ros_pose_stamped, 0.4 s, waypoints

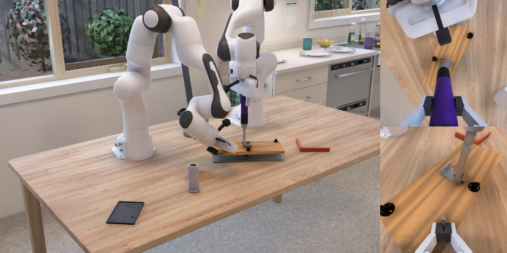R 381 -108 68, -6 77 -64, 100 8 0, 2. L 401 -17 262, -1 -1 -100, -97 23 1, 30. Camera 1762 -1279 768, -77 55 -31, 59 81 -2
right_pose: {position: {x: 0.3814, y: -0.1084, z: 0.0676}, orientation: {x: -0.613, y: -0.667, z: -0.287, w: 0.311}}
right_gripper: {position: 0.0018}
left_pose: {position: {x: 0.4012, y: -0.0169, z: 0.2619}, orientation: {x: 0.620, y: -0.784, z: -0.001, w: 0.005}}
left_gripper: {position: 0.0303}

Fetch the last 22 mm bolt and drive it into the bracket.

right_pose: {position: {x: 0.3812, y: -0.1083, z: 0.0656}, orientation: {x: -0.613, y: -0.667, z: -0.287, w: 0.311}}
right_gripper: {position: 0.0000}
left_pose: {position: {x: 0.4009, y: -0.0168, z: 0.2687}, orientation: {x: 0.620, y: -0.784, z: -0.001, w: 0.004}}
left_gripper: {position: 0.0000}
